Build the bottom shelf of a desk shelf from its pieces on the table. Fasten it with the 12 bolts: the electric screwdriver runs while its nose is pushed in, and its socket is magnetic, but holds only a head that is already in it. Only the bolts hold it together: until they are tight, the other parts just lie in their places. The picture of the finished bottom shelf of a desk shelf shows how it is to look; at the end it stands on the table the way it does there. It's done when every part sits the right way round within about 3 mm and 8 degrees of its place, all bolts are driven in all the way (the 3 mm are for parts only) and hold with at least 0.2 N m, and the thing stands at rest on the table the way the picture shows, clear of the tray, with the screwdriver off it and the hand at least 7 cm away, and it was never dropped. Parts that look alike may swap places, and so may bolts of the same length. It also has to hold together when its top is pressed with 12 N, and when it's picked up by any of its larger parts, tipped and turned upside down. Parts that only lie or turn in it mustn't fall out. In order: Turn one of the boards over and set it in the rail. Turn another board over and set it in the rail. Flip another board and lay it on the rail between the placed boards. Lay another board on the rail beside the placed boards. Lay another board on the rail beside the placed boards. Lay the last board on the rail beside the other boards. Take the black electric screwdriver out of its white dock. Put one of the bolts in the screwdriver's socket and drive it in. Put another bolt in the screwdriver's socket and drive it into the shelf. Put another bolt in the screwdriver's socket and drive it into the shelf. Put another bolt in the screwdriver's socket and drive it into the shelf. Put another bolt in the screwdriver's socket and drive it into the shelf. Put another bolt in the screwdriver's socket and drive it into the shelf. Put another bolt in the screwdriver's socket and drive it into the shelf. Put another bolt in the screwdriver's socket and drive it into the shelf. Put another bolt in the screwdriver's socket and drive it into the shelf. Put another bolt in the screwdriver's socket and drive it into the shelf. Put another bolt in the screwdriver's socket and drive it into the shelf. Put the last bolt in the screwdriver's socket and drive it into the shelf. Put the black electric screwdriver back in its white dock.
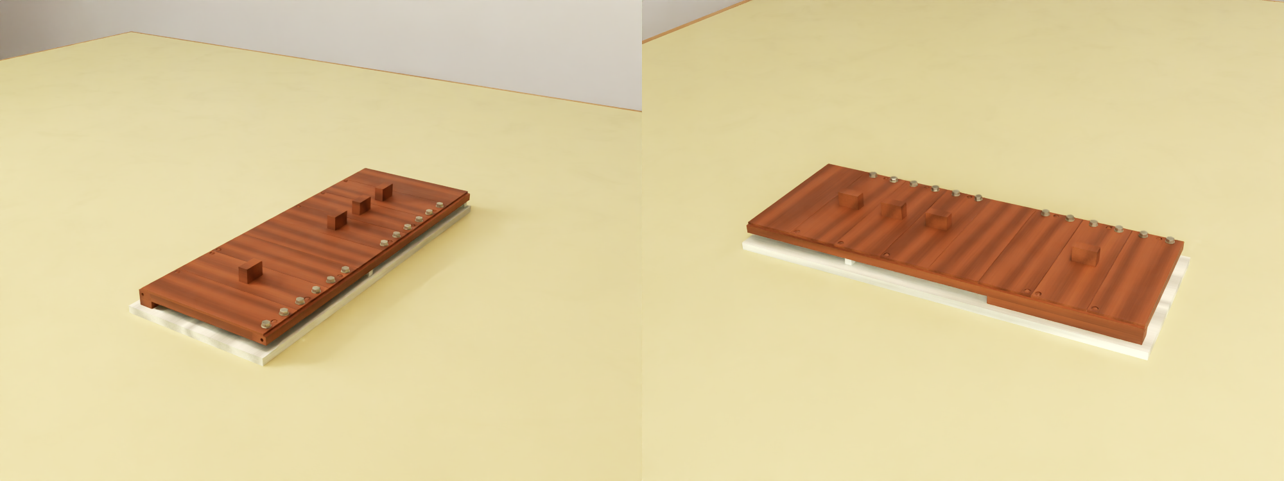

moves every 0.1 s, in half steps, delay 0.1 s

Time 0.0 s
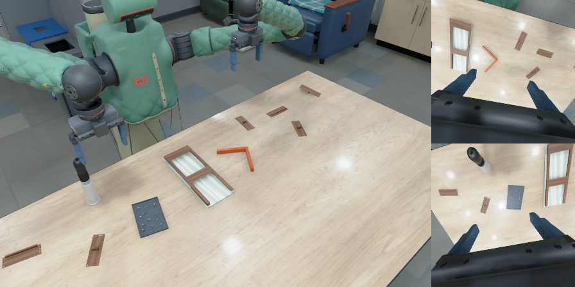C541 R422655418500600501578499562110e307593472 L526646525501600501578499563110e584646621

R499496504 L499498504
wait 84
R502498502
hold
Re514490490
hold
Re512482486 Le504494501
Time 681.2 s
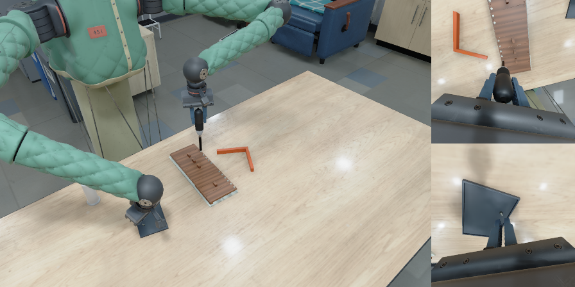C541 R433732417469593520444500417008e344610409 L481693501499600499401499485032e560622599

L498502500
L498502500
L498502502
hold
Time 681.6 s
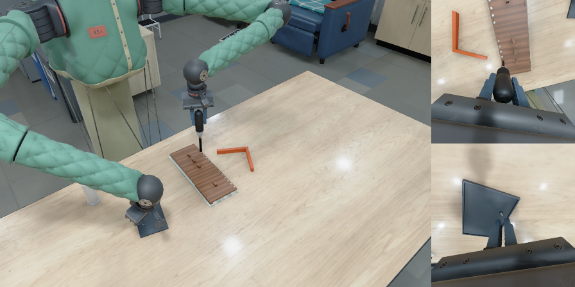C541 R433732417469593520444500417008e344610409 L481695501499600499401499485032e560623599

hold
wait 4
L500500502
L500502502
hold
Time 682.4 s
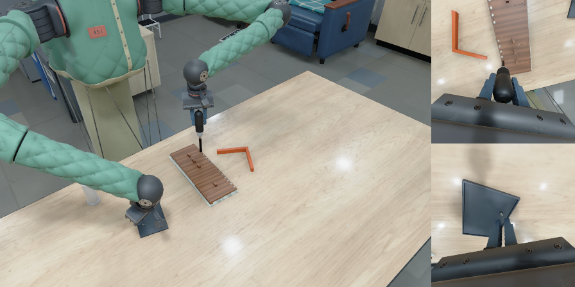C541 R433732417469593520444500417008e344610409 L481695501499600499401499485032e560624599

hold
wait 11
L497498504
L495498503
L495498503502500498500
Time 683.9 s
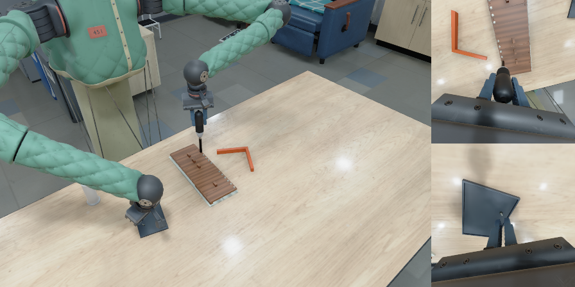C541 R433732417469593520444500417008e344610409 L481695501499600499401499485032e560624599

hold
L500498502
hold
hold
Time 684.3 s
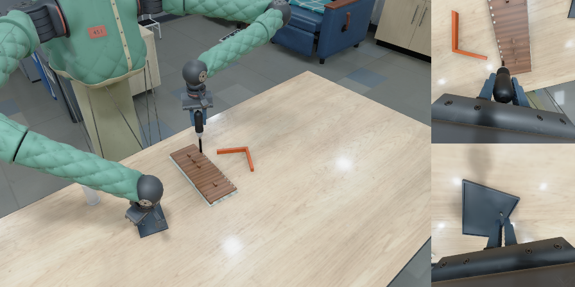C541 R433732417469593520444500417008e344610409 L481695501500600499401499485032e560624599

hold
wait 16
R500496502500502500500
R500500502500504500500 L500500502
R500504502498508500500 L500502502
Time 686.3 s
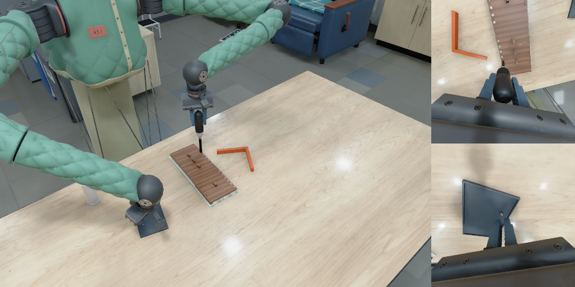C541 R433732417470593521443500418008e344610409 L481695501499600499401499485032e560624599

R500506502 L500504502
R500506502 L500506502
R500504502 L500506502
R500502502 L499506504
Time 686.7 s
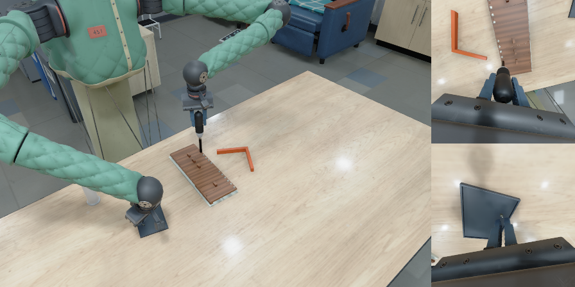C541 R433734417470593521441499419008e344611409 L481696501499600499401499485032e560624599

R500502502 L499506504
R500504502 L499506504
R500502502
R500502502
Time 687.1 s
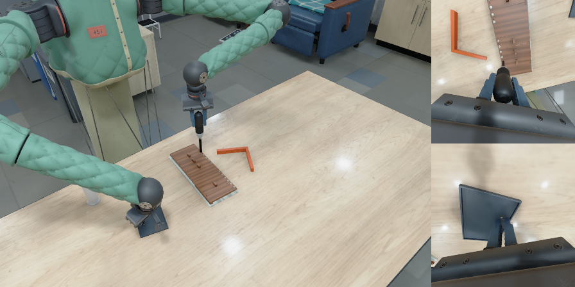C541 R434735417470593521441499419008e345612409 L481696501499600499401499485032e560624599

hold
L500506502
R498498502500500500493
hold
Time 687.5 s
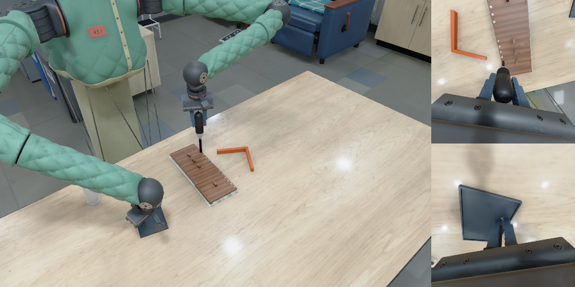C541 R434736417470593521441499419008e345612409 L481697501499600499401499485032e560624599

hold
hold
hold
hold
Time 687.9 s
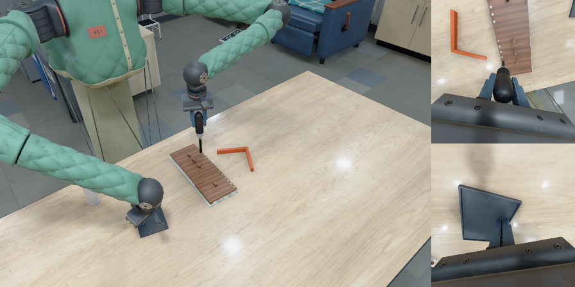C541 R434736417470593521441499419002e345612409 L481697501499600499401499485032e560625599

hold
L499506504
hold
hold
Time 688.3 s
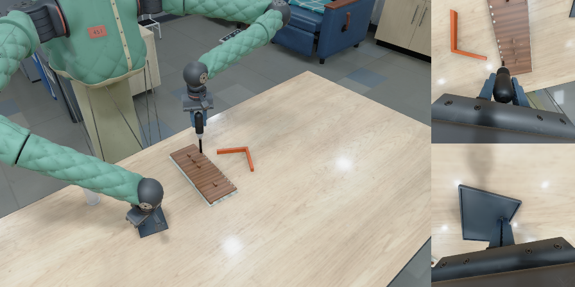C541 R433736417470593521441499419002e345612409 L481697501499600499401499485032e560625599

hold
hold
hold
hold
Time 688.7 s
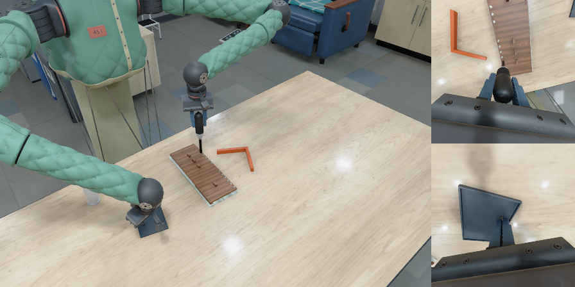C541 R433736417470593521441499419002e345612409 L481697501499600499401499485032e560625599

hold
hold
L500506502
hold
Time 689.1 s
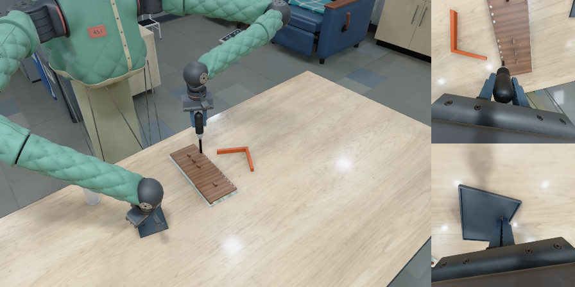C541 R433736417470593521441499419002e345612409 L481697501499600499401499485032e560625599

hold
hold
hold
hold
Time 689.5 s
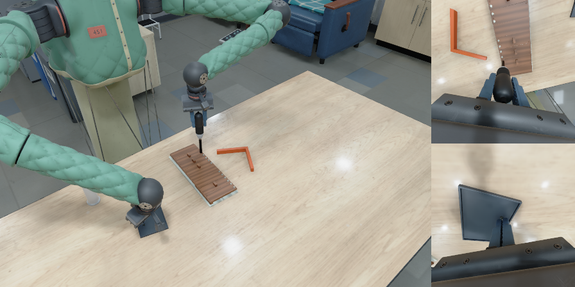C541 R433736417470593521441499419002e345612409 L481697501499600499401499485032e560625599

hold
hold
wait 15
R501484504500500498500 L499500504
R502464510 L500494502
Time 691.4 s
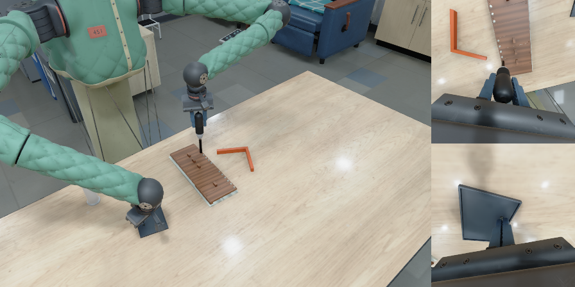C541 R433736417470593521441499419002e345612409 L481697501499600499401499485032e560625599

R510454528504488488500 L505494493506500503500
R519460549509474479500 L513498482515500510500
R525470561513462470500 L518500472520500513500
R529478563514454464500e480512499 L521502467522500514500
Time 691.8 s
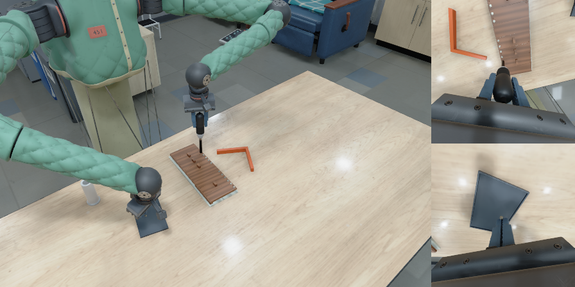C541 R435729421475594521446504416002e341609409 L482696500496600503401497485032e559625597

R528486565512452461500 L523504467522500516500
R528488567508452459500 L523506467522500516500
R528492567506452458500 L521508469524500516500
R530490565502452458500 L518508472520500513500
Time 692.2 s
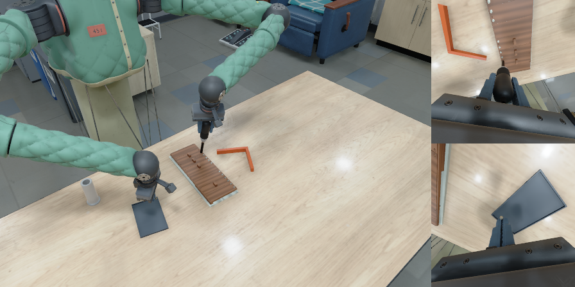C541 R443725436495597524487523404002e334611408 L488698492482595525402486483032e557626588

R532492568500450458500 L518508474518498513500
R534490568498450457500e498526502 L516508478516498513500
R534490568495452457500 L508500487511500508500
R534492566492454458500 L505488497
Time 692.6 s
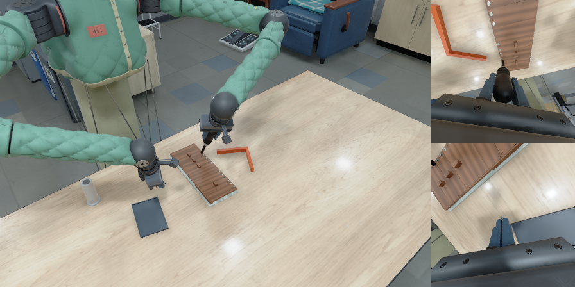C541 R450723450516595527529521407002e330616409 L491700486472588539404479480032e555629580

R531494561491460464500 L502478500
R528492555492470472500 L500474500
R521492546495482483500 L500482500
R517492537497492491500e526508500
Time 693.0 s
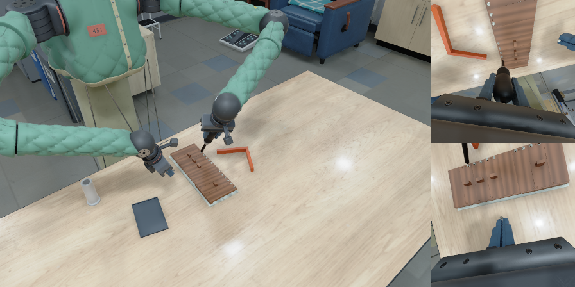C541 R456722462531591528557506418002e331620409 L492698485472587540405478480032e554628579

R509494524501496496500
R503496509
hold
hold
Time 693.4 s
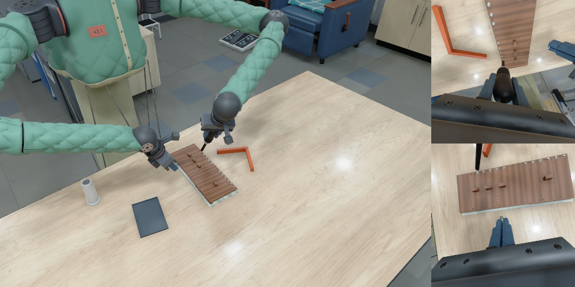C541 R459721468535589529562501422002e333621409 L492697485472587541405478480032e554628579

hold
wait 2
R500498502498500500500
hold
hold
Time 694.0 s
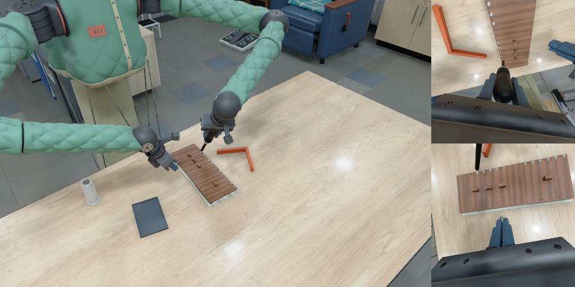C541 R459721468535589529562501422002e333620409 L492697485472587541405478480032e554628579

hold
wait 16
L500490502500498500500
L500474500498494500500
L496460499494484497500
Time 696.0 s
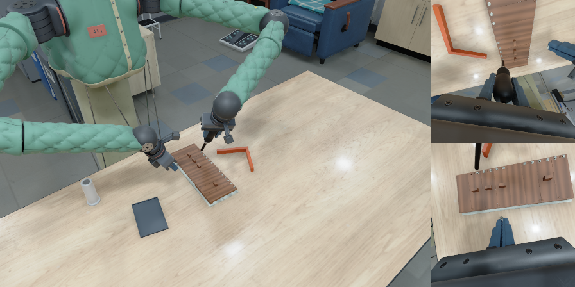C541 R459721468535589528562501422002e333620409 L492696485471587540405478479032e555628579

L490452500487466492500e512478526
Re510504500 L483450504483454489500
L481452503481446493500
L480460501480444497500
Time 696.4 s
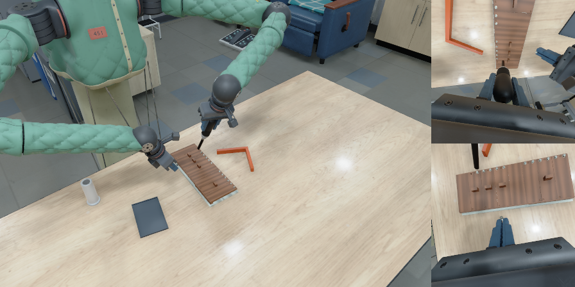C541 R459722468535589528562501422002e333621409 L491688485469591526410481460032e557623586

L480472501482444499500
L476476500483444504500
L474482500483446507500
L474488500484446510500
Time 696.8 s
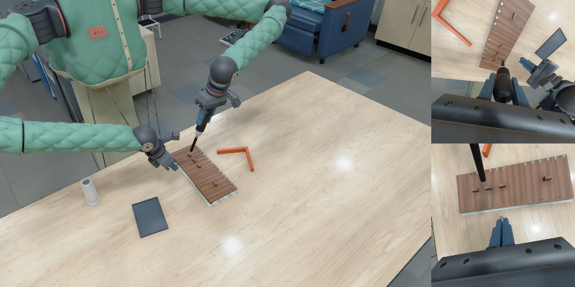C541 R459721468535589528562501422002e333620409 L485681484464593495438472427032e560622599

L470496497484448514500
L471502493485454516500
L472512488490468511500e497522506
L476518484495482505500
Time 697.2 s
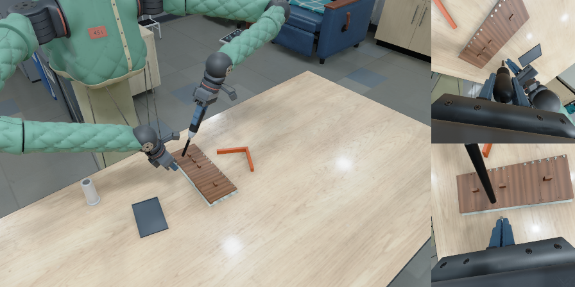C541 R459721468535589528562501422002e334620409 L480681483461588472470459414032e561625609

L480520487
L487516492
L492504499
R498494502
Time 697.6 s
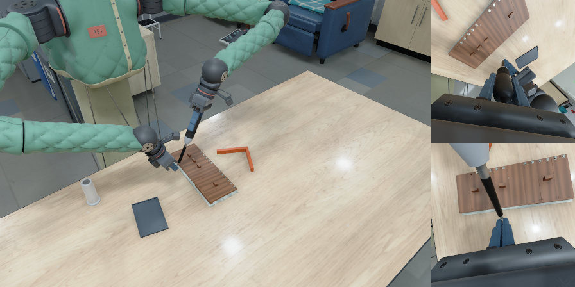C541 R460721468535589528562501422002e334620409 L477685481461587469475458413032e560628607

hold
L498496502498500502500
hold
hold
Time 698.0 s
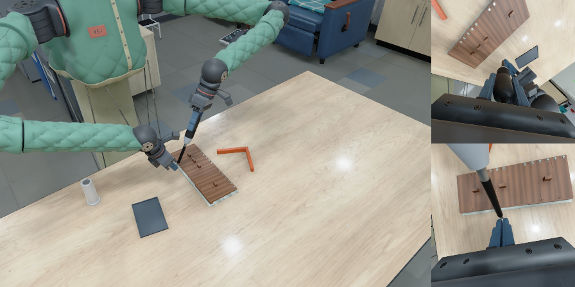C541 R459721468535589528562501422002e334620409 L477686481461586468475457413032e560628607

hold
R498498502
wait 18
L498498500
L496500499
L496502499
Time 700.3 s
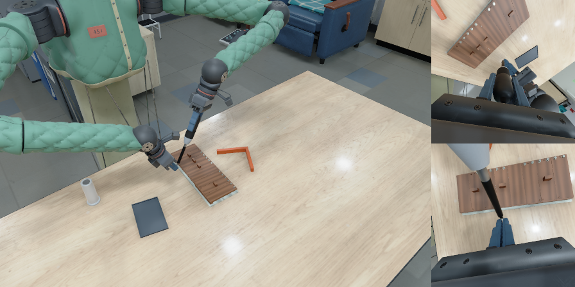C541 R459721468535589528562501422002e334620409 L477686481461586468475457413032e560629607

L496502499
L496500499
L496500499496510497500
L494500501480542485500e500500490
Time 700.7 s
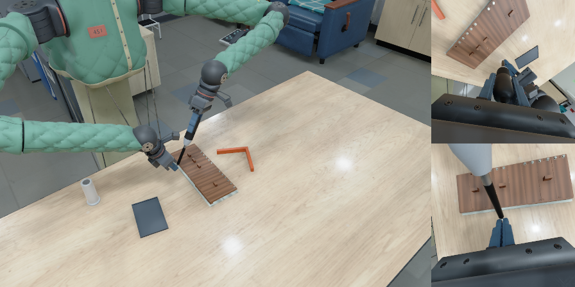C541 R459721468535589528562501422002e334620409 L476687480461586468475457413032e560629607

L493500503464576472500
L495498503458590467500
L497498504457592465500e499502494
L498500502457594465500
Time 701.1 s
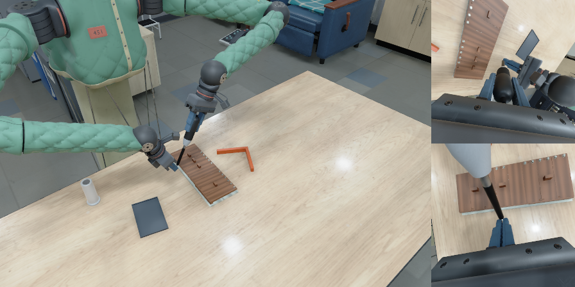C541 R459721468534590528562501422002e334620409 L476687480461586468433449446032e560629607

L500498502457594465500
L500496502457594467500e499500496
L500498502457594465500
L500496502457592465500
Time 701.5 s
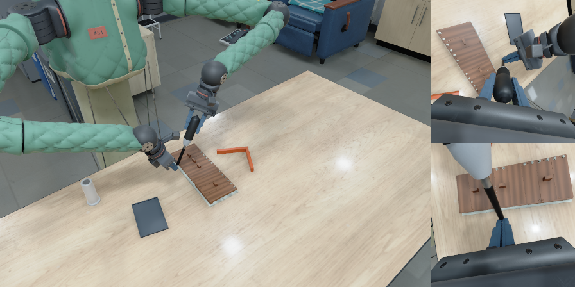C541 R459721468535589528562501422002e333620409 L475687481459585468409464520032e560629608

L500498502457592467500e499504494
L500496500467568475500
L498496500486532488500
hold
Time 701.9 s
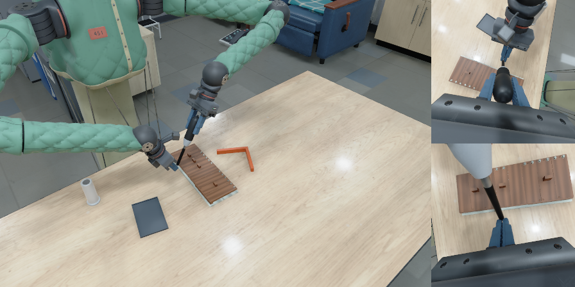C541 R459721468535589528562500422002e333620409 L475687481459585468436498577032e561628608

hold
hold
hold
hold
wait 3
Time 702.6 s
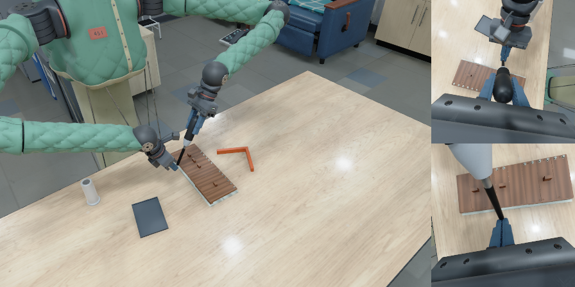C541 R459721468535589528562501422001e333620409 L475687481459585469439499579032e561628607

hold
hold
hold
hold
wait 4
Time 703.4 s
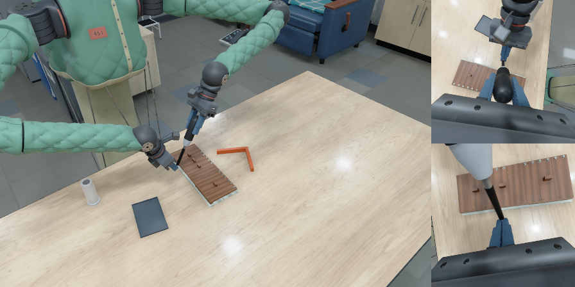C541 R459721468535589528562501422001e333620409 L475687481459585468439500579032e561628607

hold
hold
hold
hold
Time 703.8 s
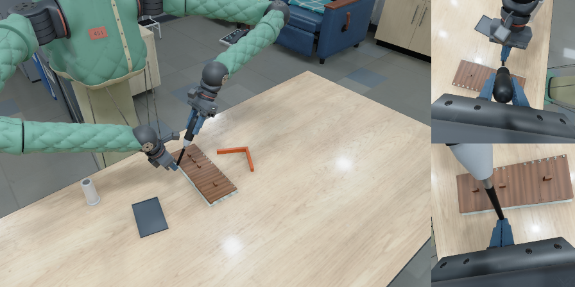C541 R459721468535589528562501422000e333620409 L475687481459585468439500579032e561628607

hold
hold
hold
hold
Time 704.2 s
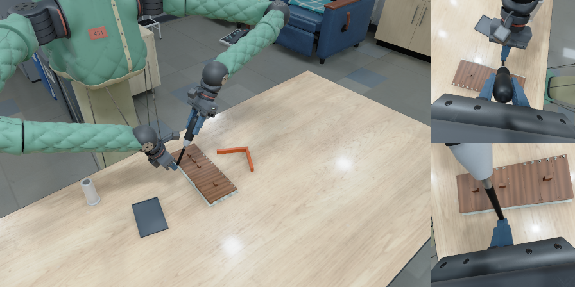C541 R459721468535589528562501422000e333620409 L475687481459586469439499579032e561628607

hold
hold
hold
hold
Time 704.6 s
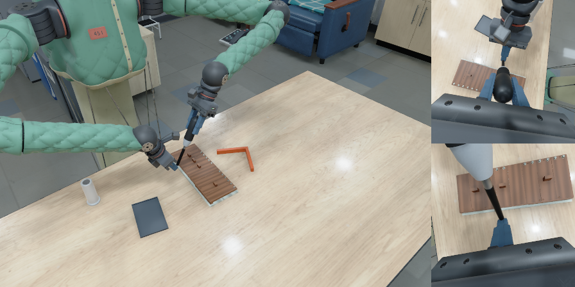C541 R459721468535589528562501422000e333620409 L475687481459585468439500579032e561628607

hold
hold
hold
hold
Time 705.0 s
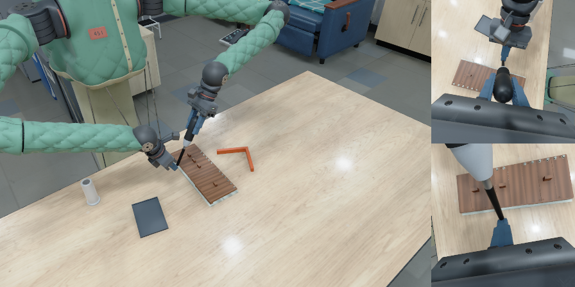C541 R459721468535589528562501422000e333620409 L475687481459585469439499579032e561628607

hold
L498496502498500500500
hold
hold
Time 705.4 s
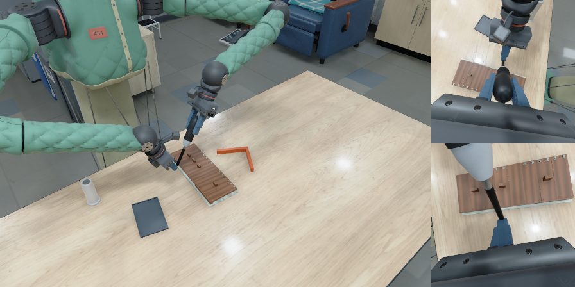C541 R459721468535589528562501422000e333620409 L475687481459585469439499579032e561628607

R498498502500500500514
R498498502500500500509
hold
R500498502
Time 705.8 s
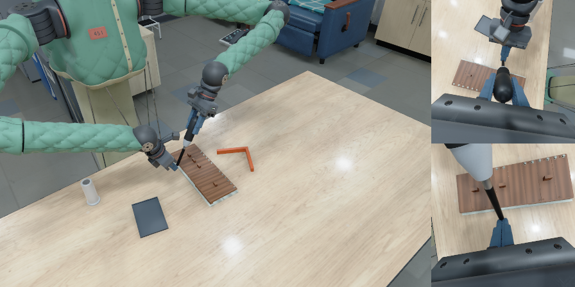C541 R459721468534590528562501422011e333620409 L475687481458585469439499579032e561628608

hold
hold
hold
hold
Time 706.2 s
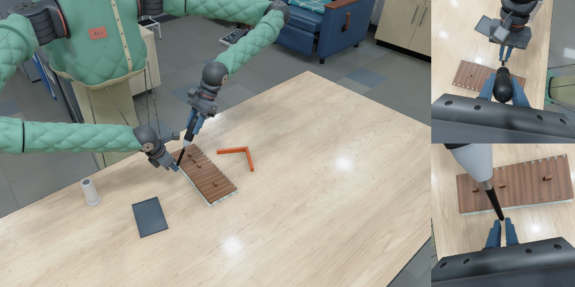C541 R460721468535590528562501422008e334620409 L475687481459585468439500579032e561628608

hold
hold
hold
R493500495 L505488509
R485504481 L513478520502498500500
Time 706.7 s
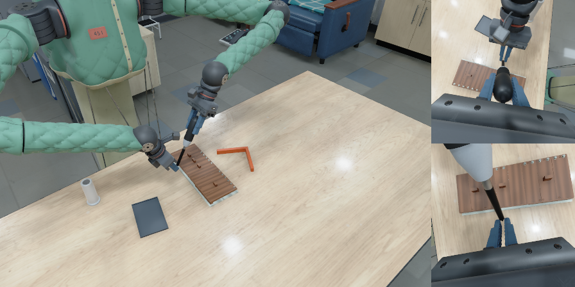C541 R459721468535590528562501422008e334621409 L475687481459585468439500579032e561628608

R477498464495500503500 L514474530510486498500
R472484447490500511532 L509476536523470495500
R468472430485500518500e500458498 L504482539531458495500
R466466420480500523500 L500488538535450493500
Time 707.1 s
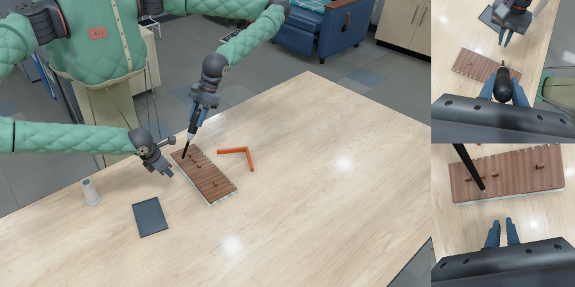C541 R454720458530592524562500422025e329618409 L478683487465590473428493569032e561624611

R464464418478500527500 L498492538534448491500e499470467
R465462424480500527500 L496494538532448489500
R470466435482500524500 L497498536528446486500
R473468439483500520500 L496502538527444484500
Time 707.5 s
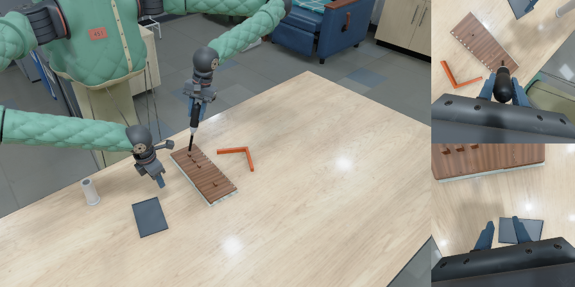C541 R447713442512599510562500422040e329607409 L479683495480597485407486533032e562618607

R477472450485500516500e518470501 L495506536525446484500
R482476459490500513500 L495512534523446483500
R487482468493500509500 L495520530517458484500
R489490478 L498530528509476491500
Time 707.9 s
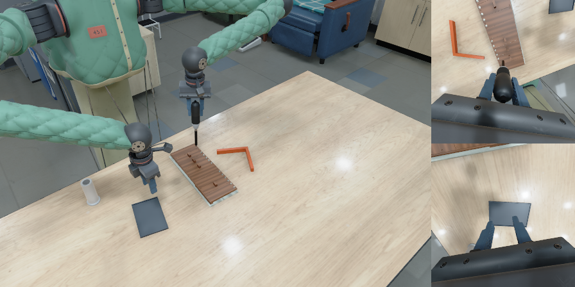C541 R443708431502600502562500422040e329599409 L478685502496600498400496493032e561614600

R494490487 L501528518503488496500
R497492495 L502524510
L501516506
hold
